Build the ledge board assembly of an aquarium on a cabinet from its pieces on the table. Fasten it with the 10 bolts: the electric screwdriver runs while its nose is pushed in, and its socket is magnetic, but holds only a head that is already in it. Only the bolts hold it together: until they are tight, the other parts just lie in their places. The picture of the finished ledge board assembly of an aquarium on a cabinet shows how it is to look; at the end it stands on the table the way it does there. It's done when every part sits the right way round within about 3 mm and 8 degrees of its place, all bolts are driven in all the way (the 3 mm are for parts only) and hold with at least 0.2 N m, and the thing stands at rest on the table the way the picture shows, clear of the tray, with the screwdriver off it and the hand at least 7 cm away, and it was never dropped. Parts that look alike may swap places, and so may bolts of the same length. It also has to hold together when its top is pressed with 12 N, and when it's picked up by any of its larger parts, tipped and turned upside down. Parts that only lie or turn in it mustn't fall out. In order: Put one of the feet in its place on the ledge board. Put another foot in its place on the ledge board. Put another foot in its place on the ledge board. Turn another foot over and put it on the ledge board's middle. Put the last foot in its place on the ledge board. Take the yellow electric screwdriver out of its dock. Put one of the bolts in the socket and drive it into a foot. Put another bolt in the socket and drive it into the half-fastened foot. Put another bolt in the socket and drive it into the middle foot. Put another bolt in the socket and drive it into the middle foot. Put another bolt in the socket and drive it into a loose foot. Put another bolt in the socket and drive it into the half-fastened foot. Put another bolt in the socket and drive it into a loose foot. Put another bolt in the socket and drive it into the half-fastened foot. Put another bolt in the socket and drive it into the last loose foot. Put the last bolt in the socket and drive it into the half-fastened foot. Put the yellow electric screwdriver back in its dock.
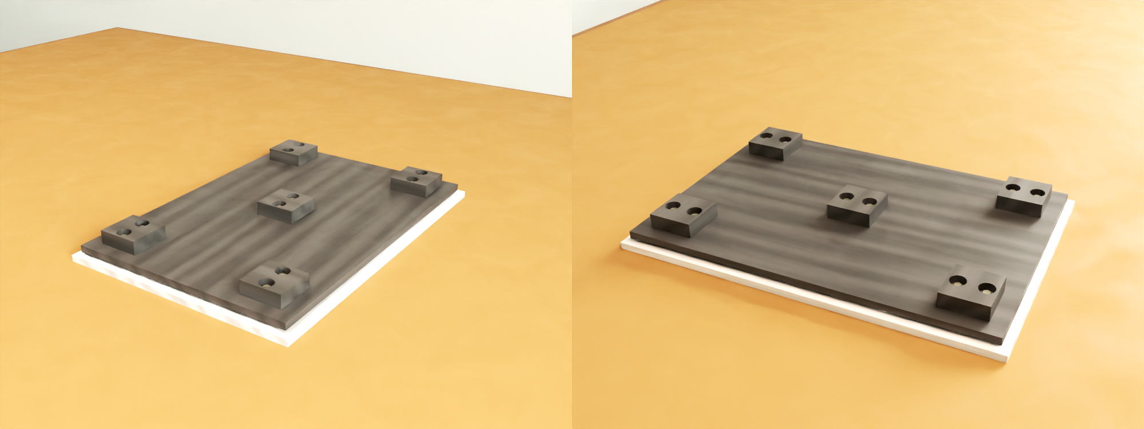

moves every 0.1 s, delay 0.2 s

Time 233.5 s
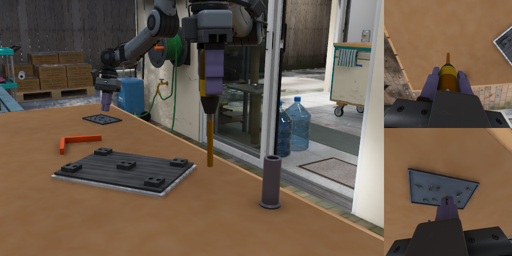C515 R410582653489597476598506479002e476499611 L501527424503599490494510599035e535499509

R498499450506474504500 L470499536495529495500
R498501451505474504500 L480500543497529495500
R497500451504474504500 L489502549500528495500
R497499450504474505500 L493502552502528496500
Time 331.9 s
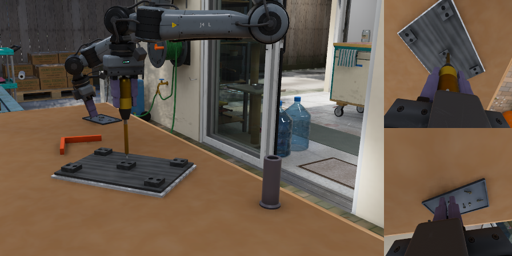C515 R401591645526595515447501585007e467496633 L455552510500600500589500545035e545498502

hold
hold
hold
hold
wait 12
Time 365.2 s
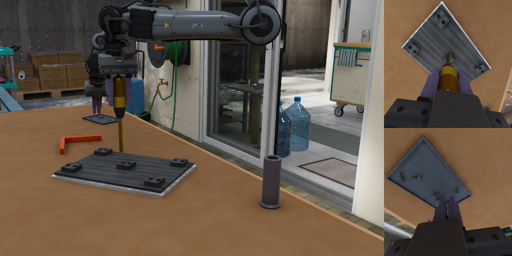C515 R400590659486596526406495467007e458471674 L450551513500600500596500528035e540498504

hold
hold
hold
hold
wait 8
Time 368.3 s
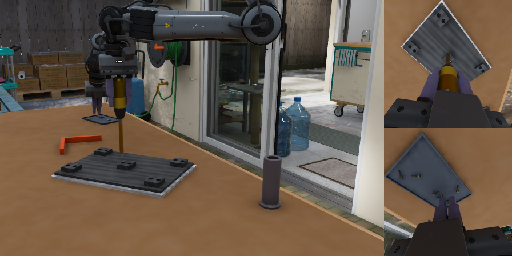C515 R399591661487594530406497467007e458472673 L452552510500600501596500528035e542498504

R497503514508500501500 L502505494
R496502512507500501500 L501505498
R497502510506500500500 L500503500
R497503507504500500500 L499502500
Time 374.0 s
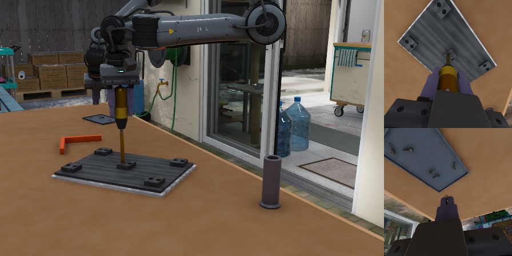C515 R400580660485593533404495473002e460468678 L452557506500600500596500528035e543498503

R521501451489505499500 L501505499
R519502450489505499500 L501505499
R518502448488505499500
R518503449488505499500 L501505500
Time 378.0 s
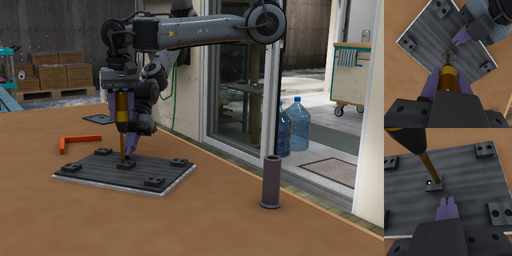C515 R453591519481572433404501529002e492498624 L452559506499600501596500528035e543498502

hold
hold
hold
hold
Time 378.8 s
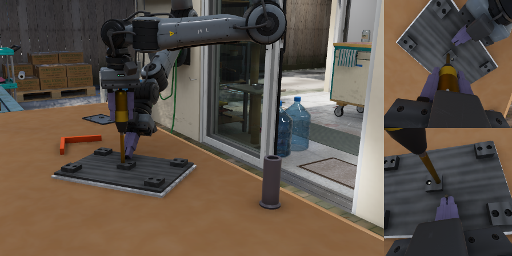C515 R453591519481572433404501529002e492498624 L452559506499600501596500528035e543498502

hold
hold
hold
hold
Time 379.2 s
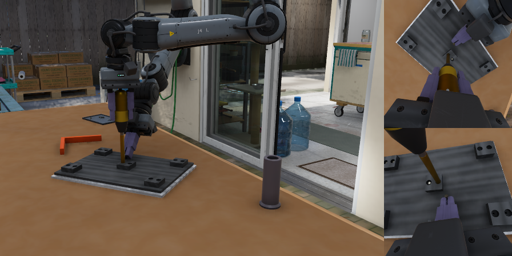C515 R453591519481572433404501529002e492498624 L452559506499600501596500528035e543498502

hold
hold
L502502500
L501497501
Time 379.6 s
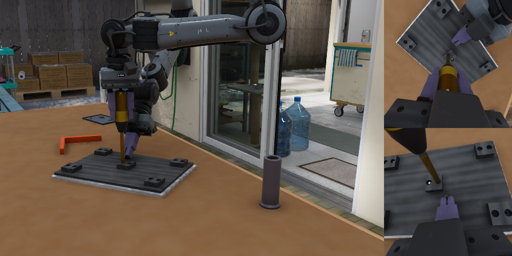C515 R453591519481572433404501529002e492498624 L452559506499600501596500528035e543498502

L500494500
L500492499
L500484499
L500477500
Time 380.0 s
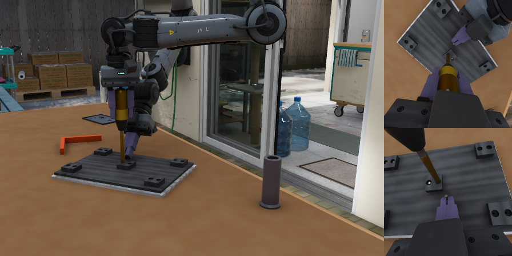C515 R453591519481572433404501529002e492499624 L453556506500600500596500528035e543498503

R501497501 L502469502500501500500
R501490502499500500500 L505461504501503500500
R502483504495500501500 L508467509504508499500
R503481507491500503500 L511482513506513499500
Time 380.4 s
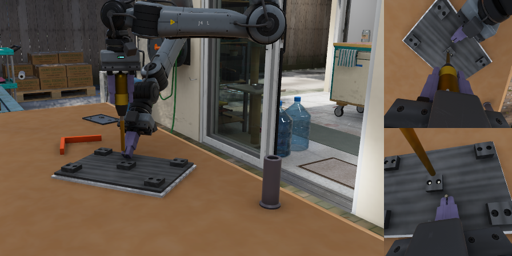C515 R453588520481571432404501529002e493498626 L454542508500600502597500524035e544498508

R503484509491500503500 L512493515506515499500
R502488507492500502500 L513498515506514499500
R500494503495500501500 L509500511505511499500
R499498501 L506500508503508499500
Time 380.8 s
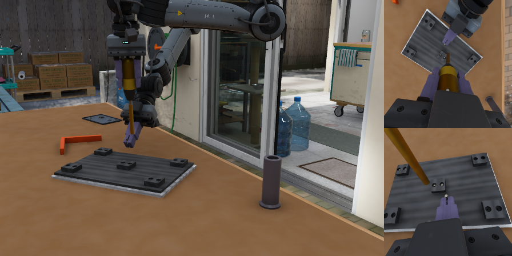C515 R454582523478561424404501529002e495497634 L460539514503599511600497503035e546495521

L503499504502505500500
hold
hold
hold
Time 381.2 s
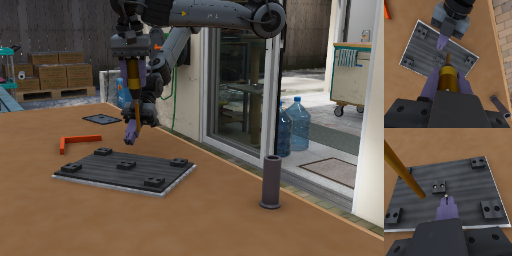C515 R454581523478561424404501529002e495496634 L461539516504599513600497497035e547494525

hold
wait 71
L497501503498498500500
L493502507496495500500
L489502508495492501500
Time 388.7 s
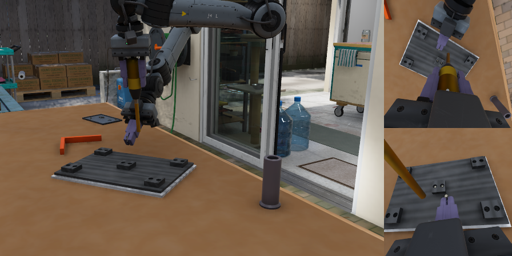C515 R454581523478561424404501529002e495496634 L460539517504599511600497499035e547494523

L487501509495491502500
L488502510495491501500
L489502509495492501500
L493503505497495501500
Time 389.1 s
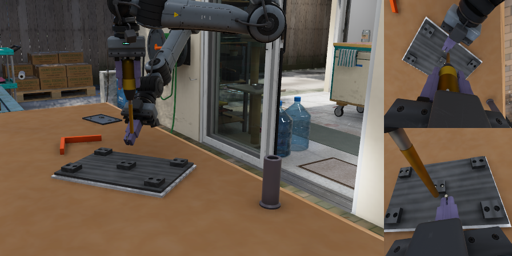C515 R454581523478561424404501529002e495496634 L455541521501600503599499513035e544497511

L497504501499498500500
L501504501500499500500
L501502501
L500500501
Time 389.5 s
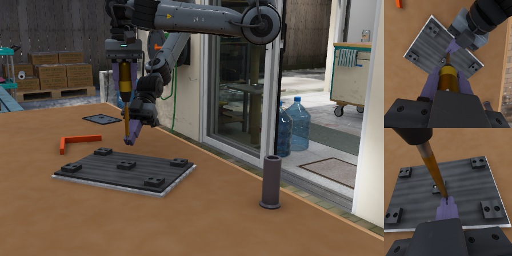C515 R454581523478561424404501529002e495496634 L454543522500600501599500517035e542498507

L499500502
L498500501
L498500499
L499500498
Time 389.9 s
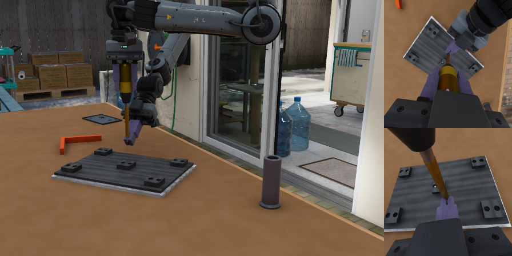C515 R454582523478561424404501529002e495496634 L453543522500600501599500516035e541498506

L500500498
L501499499500501500500
L502499500500502500500
L502499501499503500500
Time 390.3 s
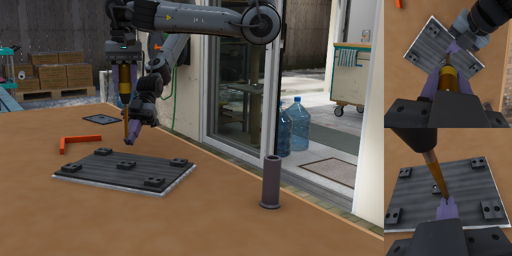C515 R454581523478561424404501529002e495496634 L453543522500600501599500516035e541498507

L501499501
L500499501
L498499501500498499500
L499499500501497499500
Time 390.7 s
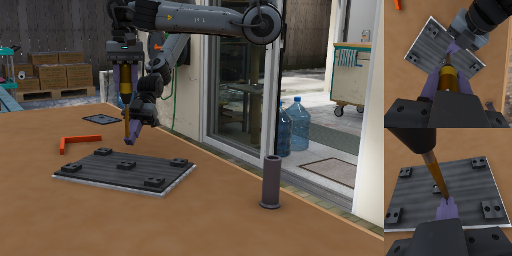C515 R454581523478561424404501528002e495496634 L454543522499600500599501513035e542498505

L499499499501497500500
L501500499500497500500
L501500499500497500500
hold
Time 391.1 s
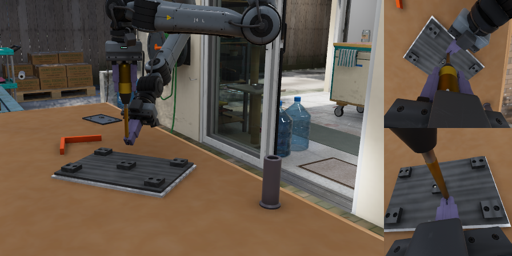C515 R454582523478561424404501529002e495496634 L453543522500600501598500518035e541498506

hold
R500499500
hold
hold
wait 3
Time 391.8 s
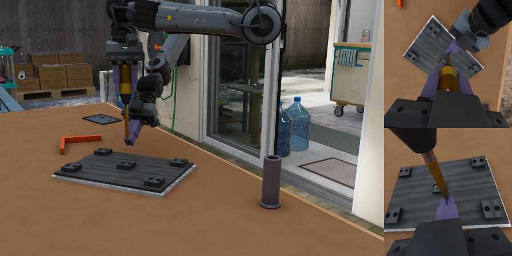C515 R454581523478561424404501529002e495496634 L453543522500600501598500519035e542498506

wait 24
R500500500500500501514 L499499500
R500500500500500501512
R500500500
hold
hold
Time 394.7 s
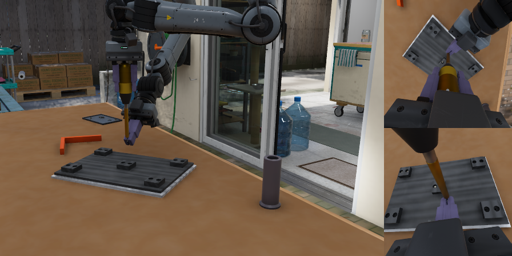C515 R454581523478561424404500529016e495496634 L453543522500600501598500519035e541498506

R501498506501500499500 L500499500
R502496515502501499495 L500500500
R497495527507504497500 L501501495
R489495536512507496500 L502501487
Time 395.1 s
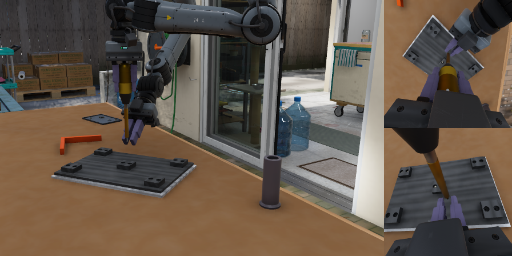C515 R454581525478562425404501529008e497495637 L453543522500600501598500519035e541498506

R479498540515509495500 L515501488
R470502541517511494500 L534502495
R466503542518512493500 L546505500
R465502543518512493500 L548506501
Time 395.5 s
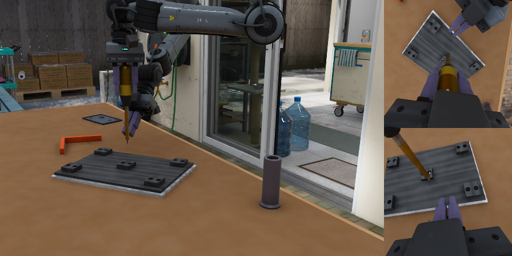C515 R447579541475576441408501540007e498493645 L458544518500600501598500519035e550496505

R464501542517512493500 L546506503
R465502540516513494500e492503494 L544507503
R466502539515513494500 L533509502
R467502539514512493500 L519510501
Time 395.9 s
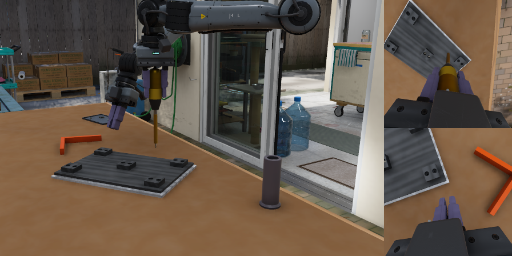C515 R430581563476593471419497558007e495493645 L481548519499600501598500519035e568489494

R467501543513512493500 L507507502
R471499546511513493500
R478498548509513493500
R483498550508512492500
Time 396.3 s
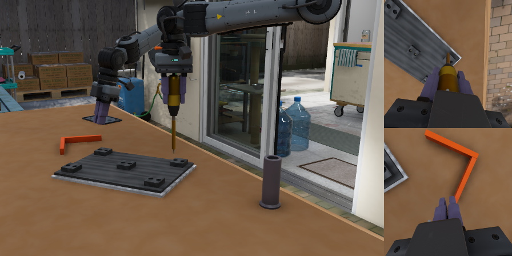C515 R418581580482598491429493570007e492495641 L486551519500600501598500519035e571486488

R487498550507512491500
R490498548505512491500
R493499549504511491500
R494500550504511491500
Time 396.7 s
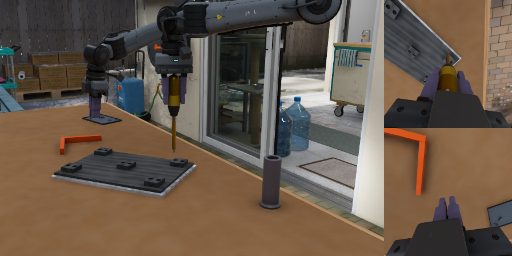C515 R411580605496600505444494583007e493497634 L487551519500600501598500519035e571486488

R494500550503512490500
R494500549502512489500
R494501549501512488500
R495502549501512488500
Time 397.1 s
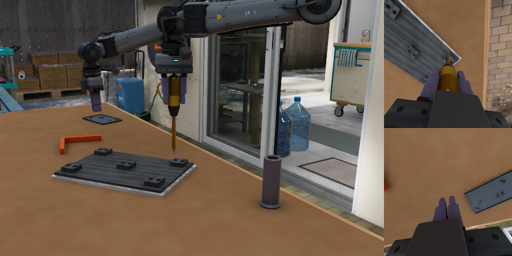C515 R410580624511599508457497590007e487499626 L487551519500600501598500519035e571486488

R497510543501511488500
R499520534500511487500
R500522520500509490500
R499519508500505494500
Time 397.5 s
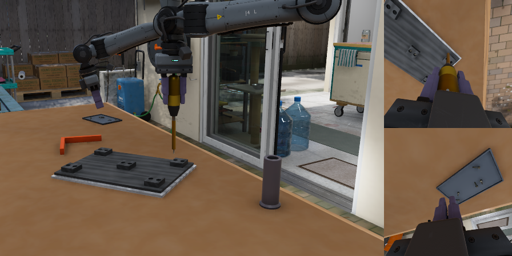C515 R409585646533594503477505597007e471498628 L487551519500600501598500519035e571486488

R501513502
R500504500501501500500
R500500500
hold
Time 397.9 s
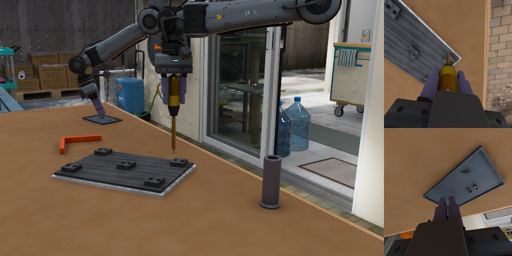C515 R409591648539592501482506598007e464496631 L487551519500600501598500519035e571486488

hold
hold
hold
hold
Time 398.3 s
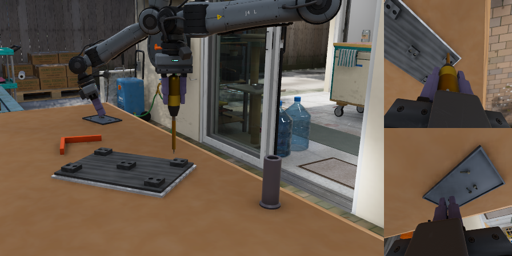C515 R409591648538592502482506598007e464496631 L487551519500600501598500519035e571486488

hold
hold
hold
hold
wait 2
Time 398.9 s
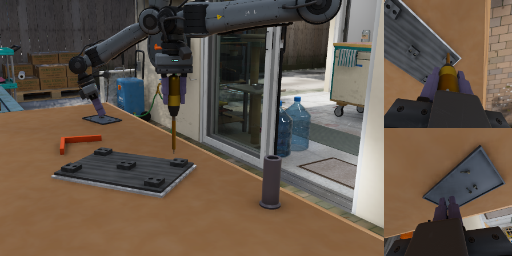C515 R409591648538592502482506598007e465496631 L487551519500600501598500519035e571486488

hold
hold
hold
hold
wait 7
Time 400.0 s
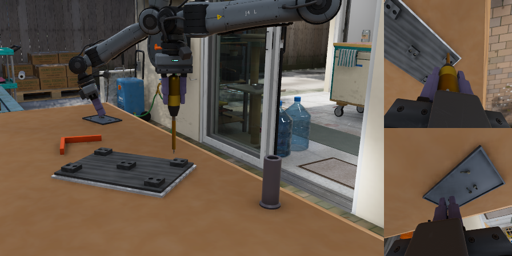C515 R409591648538592502482506598007e464496631 L487551519500600501598500519035e571486488

hold
hold
hold
hold
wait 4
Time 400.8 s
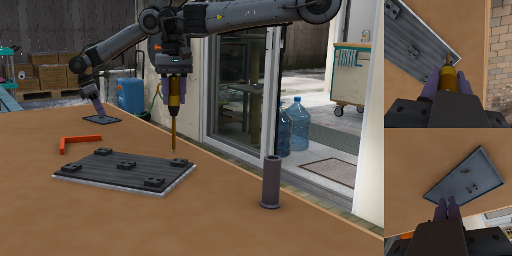C515 R409591648538592502482506598007e464496631 L487551519500600501598500519035e571486488

hold
hold
hold
hold
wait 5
